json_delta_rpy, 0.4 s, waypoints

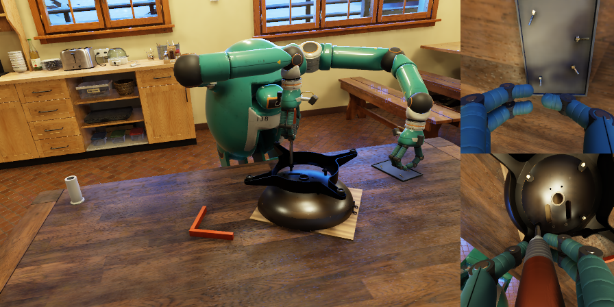R 404 -78 222, 0 0 -100, 55 -83 0, 18, tips 0 -19 146, 12 16 146, -12 17 146. L 528 310 38, 4 -16 -99, 15 98 -15, 9, tips 0 14 129, 12 -13 131, -12 -12 131. Base. Camera 1248 -638 614, -85 34 -41, 41 91 -8

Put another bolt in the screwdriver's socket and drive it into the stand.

{"right": {"position": {"x": 0.2, "y": 0.3, "z": -3.7}, "grip": 0.02, "thumb": {"thumb_x": 0.0, "thumb_y": 20.0, "thumb_z": -9.0}, "index": {"index_x": 0.0, "index_y": -13.0, "index_z": -5.0}, "middle": {"middle_x": 0.0, "middle_y": -18.1, "middle_z": -7.6}}, "left": {"position": {"x": -0.1, "y": 0.0, "z": 0.1}, "grip": 0.08, "thumb": {"thumb_x": 0.0, "thumb_y": 0.8, "thumb_z": -0.1}, "index": {"index_x": 0.0, "index_y": -0.8, "index_z": 0.1}, "middle": {"middle_x": 0.0, "middle_y": 0.1, "middle_z": 0.1}}, "base": {"forward": -0.2, "left": 0.0, "turn_left": 0.0}}
